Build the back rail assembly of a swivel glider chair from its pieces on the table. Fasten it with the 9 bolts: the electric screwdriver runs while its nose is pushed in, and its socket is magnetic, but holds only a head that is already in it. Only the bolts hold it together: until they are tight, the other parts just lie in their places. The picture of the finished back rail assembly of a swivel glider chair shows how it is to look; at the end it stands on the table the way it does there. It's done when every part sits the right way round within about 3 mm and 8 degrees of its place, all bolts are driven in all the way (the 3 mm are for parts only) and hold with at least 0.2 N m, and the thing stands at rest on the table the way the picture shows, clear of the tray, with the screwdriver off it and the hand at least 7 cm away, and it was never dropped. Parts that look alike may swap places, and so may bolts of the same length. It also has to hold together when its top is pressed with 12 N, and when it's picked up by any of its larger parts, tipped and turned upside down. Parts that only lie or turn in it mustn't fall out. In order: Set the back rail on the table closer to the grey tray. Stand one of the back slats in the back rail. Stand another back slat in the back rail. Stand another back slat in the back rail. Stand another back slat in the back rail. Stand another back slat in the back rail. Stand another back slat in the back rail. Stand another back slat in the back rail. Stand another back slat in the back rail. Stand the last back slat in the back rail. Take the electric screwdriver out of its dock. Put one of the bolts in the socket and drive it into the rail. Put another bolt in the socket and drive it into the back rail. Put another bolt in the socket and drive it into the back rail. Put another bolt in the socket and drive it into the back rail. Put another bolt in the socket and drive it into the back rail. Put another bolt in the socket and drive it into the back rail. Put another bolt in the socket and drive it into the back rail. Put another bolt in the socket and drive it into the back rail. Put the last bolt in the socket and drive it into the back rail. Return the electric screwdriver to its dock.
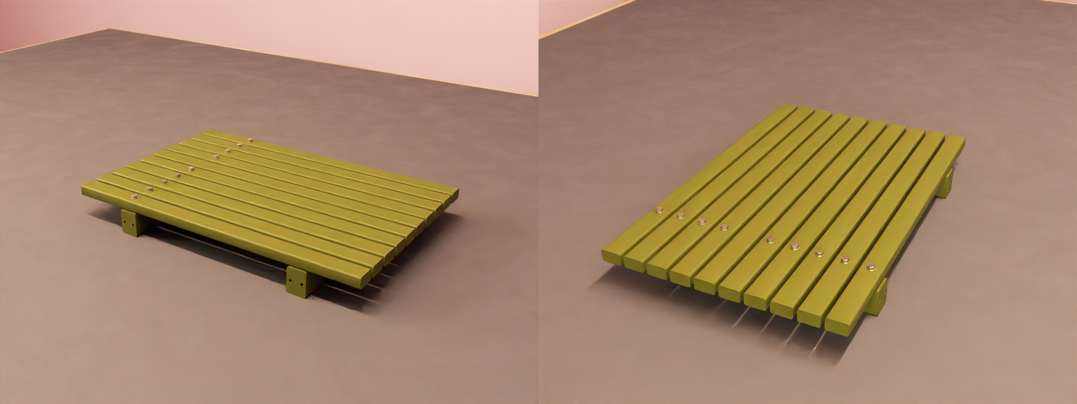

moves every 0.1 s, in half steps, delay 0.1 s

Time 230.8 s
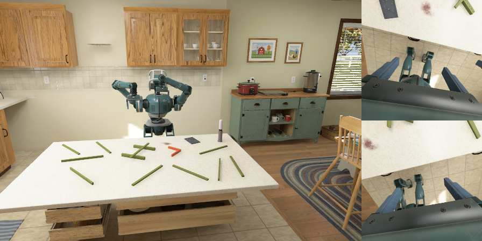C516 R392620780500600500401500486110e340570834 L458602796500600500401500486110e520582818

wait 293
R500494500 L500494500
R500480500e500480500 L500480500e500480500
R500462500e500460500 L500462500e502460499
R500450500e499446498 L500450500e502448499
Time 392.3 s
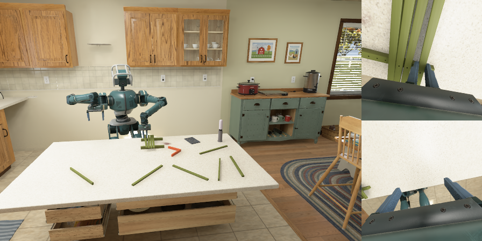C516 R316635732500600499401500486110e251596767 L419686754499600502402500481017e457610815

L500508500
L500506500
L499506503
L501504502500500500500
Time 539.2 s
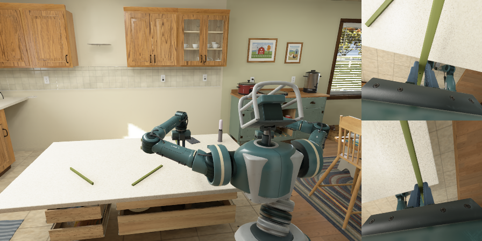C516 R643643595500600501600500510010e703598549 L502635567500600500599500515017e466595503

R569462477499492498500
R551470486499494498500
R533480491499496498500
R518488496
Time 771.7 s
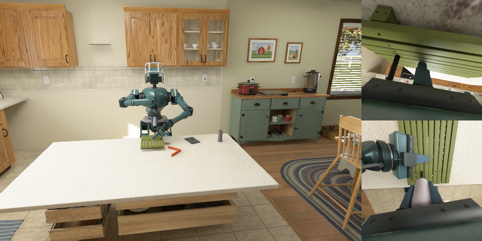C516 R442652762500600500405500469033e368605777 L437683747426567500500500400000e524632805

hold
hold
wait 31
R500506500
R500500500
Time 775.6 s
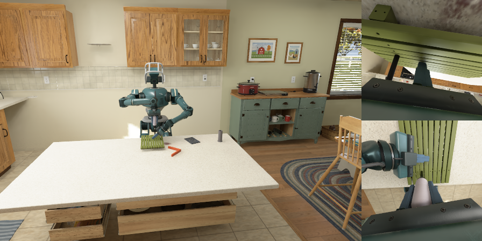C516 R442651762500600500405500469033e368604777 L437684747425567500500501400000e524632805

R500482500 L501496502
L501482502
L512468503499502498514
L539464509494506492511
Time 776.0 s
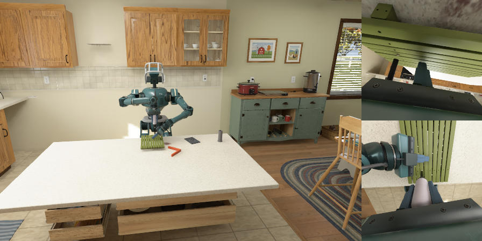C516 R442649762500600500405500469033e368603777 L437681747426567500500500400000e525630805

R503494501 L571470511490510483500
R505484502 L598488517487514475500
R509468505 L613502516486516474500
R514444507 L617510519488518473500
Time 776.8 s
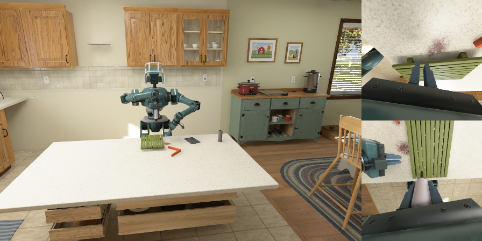C516 R447631764500600500405500469033e375589778 L478678754453588500475486404011e545618817

R520438511 L613504512491520471500
R514456507 L612500515493522470500
R509474505 L613500516494524472500
R503488503 L617502515496524471500
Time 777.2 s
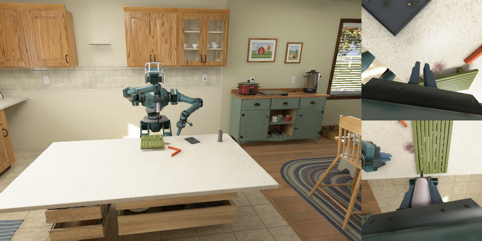C516 R451619766500600500405500469033e379582781 L505679757474597500455488411011e552613823

L619506516496522471500
L618506518496522473500
L607508517497520475500e520486528
Re498496501 L585518512499516478500
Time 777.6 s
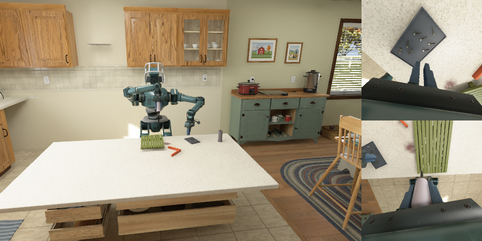C516 R451618767500600500405500469033e379582781 L530680761493600500440496420011e557611830

L555528505500512485500
L526532504
L507528501
hold
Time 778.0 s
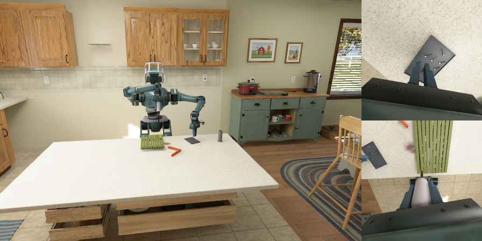C516 R451618767500600500405500469033e379581781 L537685762500600500435500424011e557611831

hold
R500498500
L500500500
hold
R500498500
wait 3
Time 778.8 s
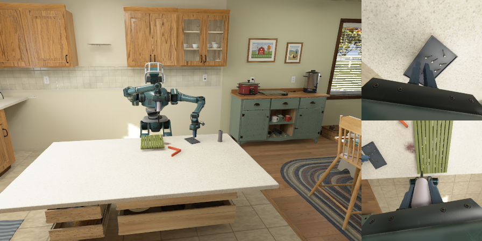C516 R451618766500600500405500469033e379581781 L537686761500600500436500424011e557611831

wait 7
L498502501
L494510507500494500500
L492522510502490499500
L492530512502490499500
L493530508500492500500
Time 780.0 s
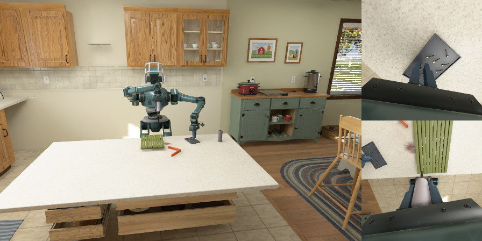C516 R451618766500600500405500469033e379581781 L536690763500600501440501420011e557613831

L495524504
L498514501
L500506500
hold
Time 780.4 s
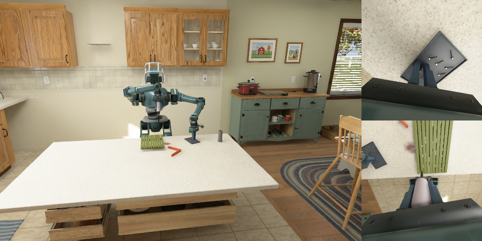C516 R451618766500600500405500469033e379581781 L535694764500600501441501419011e557614831

L501502502500500500489
hold
L501502502
hold
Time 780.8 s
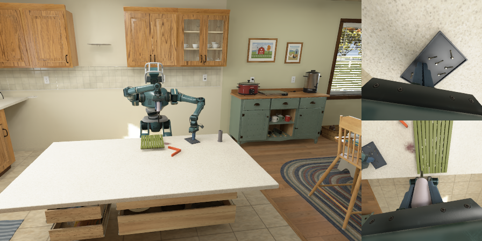C516 R451618766500600500405500469033e379581781 L535694764500600500441500419001e557614831

hold
hold
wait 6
L500494500
L500482500
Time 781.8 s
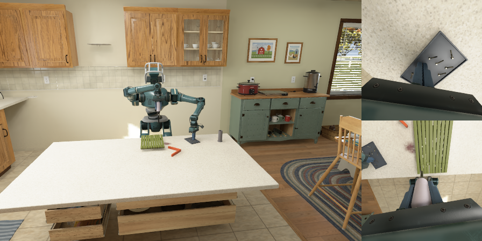C516 R451618766500600500405500469033e379581781 L535694764500600501441501419002e557614831

L488468499498496505500
L469462499495490513500
L441462501491480528500
L410466501487470543500
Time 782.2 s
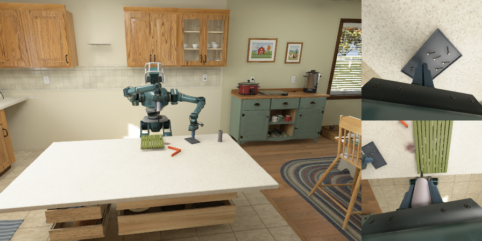C516 R451618766500600500405500469033e379581781 L528686764490599497448492415002e559612834

L392472505487462554500
L382472508490460560500
L382468508493462562500
L384464507496464563500
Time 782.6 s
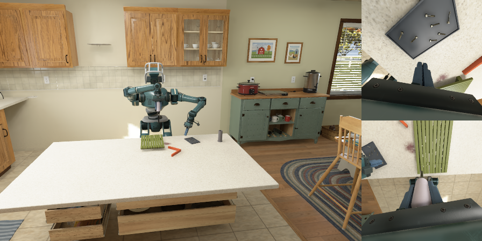C516 R451618766500600500405500469033e379581781 L505680765454587482481471406002e562616841

L388462505499466566500
L389462507502470567500
L390464509505472568500
L388462510507476569500
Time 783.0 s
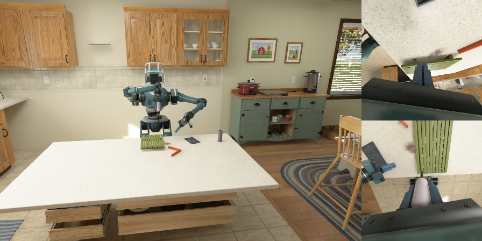C516 R451618766500600500405500469033e379581781 L484673766428563470514471405002e562622845

L391462508512480569500
L397464505514484568500
L411470503511488559500e467580495
L428478500507494543500
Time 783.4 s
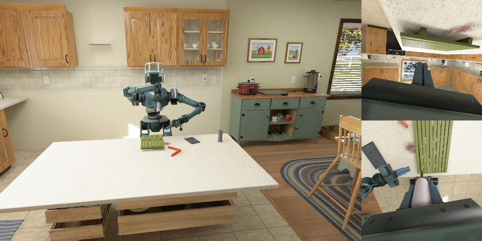C516 R451618766500600500405500469033e379581781 L462665767411525463536492407002e557637844

L443486495503498525500
L461498491502498510500
L477502493
L492502497500500500500
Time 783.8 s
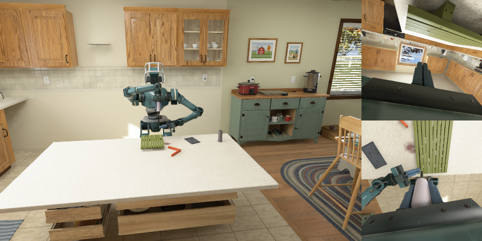C516 R451618766500600500405500469033e379581781 L451663766409512461539501408002e552644841

hold
hold
hold
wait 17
R500504500
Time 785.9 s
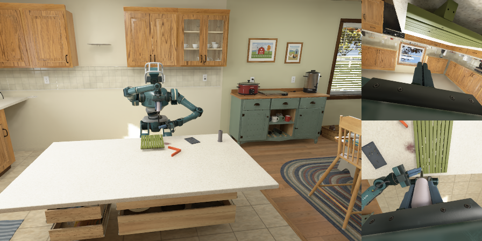C516 R451618766500600500405500469033e379581781 L451663766409512461539500408002e552644841

R502516499
R503526497
R501526497
R500522500
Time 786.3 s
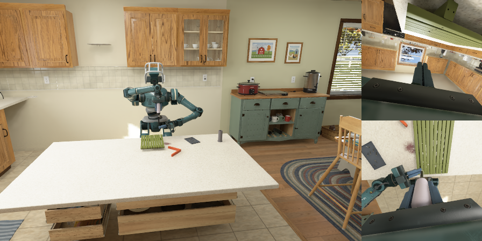C516 R451623766500600500405500469033e379583780 L451663766409512461539500408002e552644841

R498518501
R500514500
R501512502
R501512502
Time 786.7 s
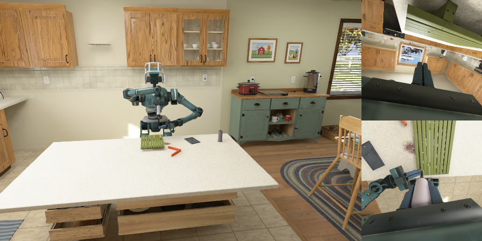C516 R451626766500600500405500469033e378585780 L451664766409512461539501408002e552644841

R501516502
R500514500
R500512500
hold
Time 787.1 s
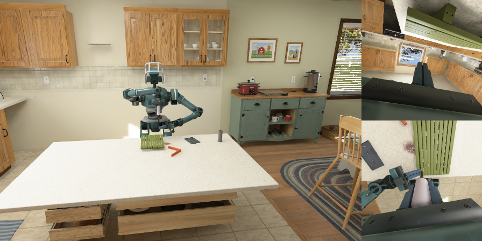C516 R451627766500600500405500469033e378586779 L451664766409513461539501408002e552644841

hold
R500504500
R501498502
R501496502
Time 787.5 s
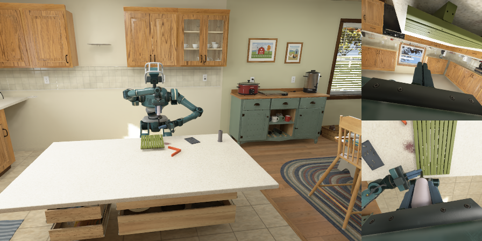C516 R451627766500600500405500469033e378585779 L451664766409513462539500408002e552644841

R501498502
R500500500
hold
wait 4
R501500502
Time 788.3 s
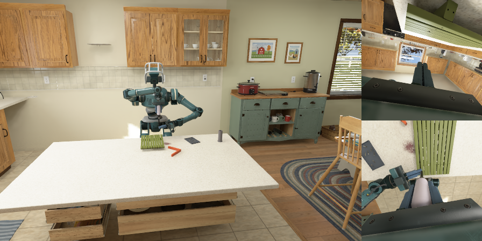C516 R451627766500600500405500469033e378585779 L451663766409512461539500408002e552644841

R501496502
R501494502
hold
hold
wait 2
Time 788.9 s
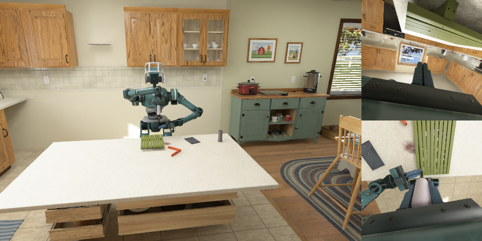C516 R452626767500600499405500469033e379585780 L451663766408512461539500408002e552644841

hold
hold
L500502500500500500514
L500502500500500500511
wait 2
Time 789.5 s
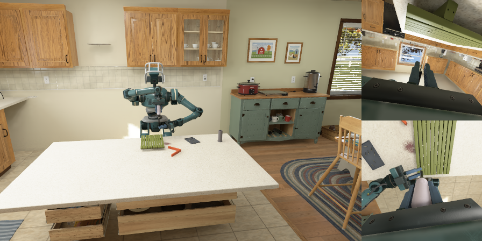C516 R452626767500600500405500469033e379585780 L451663766408512461539500408013e552644841

hold
L509498505
L521498508499500498500
L533496500501502493500
L542496485502506486487
R499496498 L535508462506514469500e507444457
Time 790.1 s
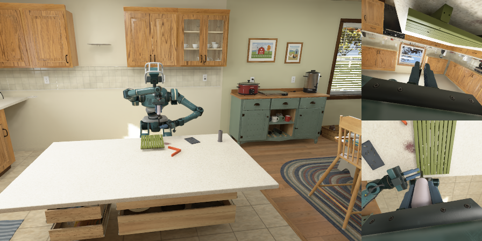C516 R452626767500600500405500469033e379585780 L457663766409517463537499407008e555639842

R498494496 L521522444508522455500
R493504494 L486534440510526449500
R490522493 L451544450510526454500
R484540490 L429548460510526460500
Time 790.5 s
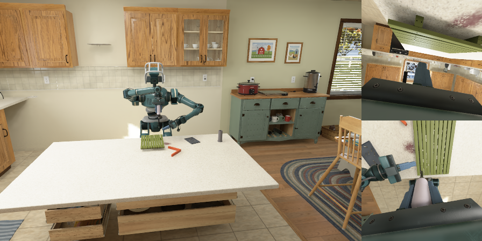C516 R451627766500600500405500469033e377586779 L457668756413544479522496402000e548628823

R483548486 L430544466510526465500
R483546488 L444538473509522472500
R487542491 L460534481506516480500
R490536493 L478532490503510488500
